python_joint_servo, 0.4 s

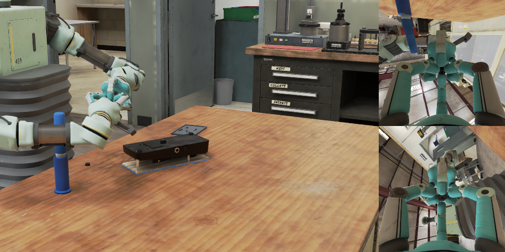R joints 45 41 -52 80 -51 92 -61, 459 -105 231, -26 95 14, -86 -16 -49, 28, tips 0 -22 133, 19 11 132, -19 11 132. L joints 53 29 -71 115 -132 22 120, 464 -118 227, 26 -96 -14, 82 29 -50, 11, tips 0 14 131, 11 -7 131, -11 -7 131. Torso joints 348. Base. Camera 1161 -1546 576, -29 92 -26, 95 30 0
right.servo_j([0.793, 0.718, -0.913, 1.400, -0.890, 1.608, -1.061])
right.gripper.move(0.028)
right.move_thumb(0.000, -0.022, 0.133)
right.move_index(0.019, 0.011, 0.132)
right.move_middle(-0.019, 0.011, 0.132)
left.servo_j([0.929, 0.512, -1.246, 2.003, -2.296, 0.390, 2.102])
left.gripper.move(0.011)
left.move_thumb(0.000, 0.014, 0.131)
left.move_index(0.011, -0.007, 0.131)
left.move_middle(-0.011, -0.007, 0.131)
torso.move(0.348)
base.move(0.000, 0.000, 0.000)

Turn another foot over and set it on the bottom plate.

right.move_middle(-0.020, 0.011, 0.133)
left.gripper.move(0.000)
left.move_thumb(0.000, 0.007, 0.127)
left.move_index(0.003, -0.001, 0.125)
left.move_middle(-0.003, -0.002, 0.126)
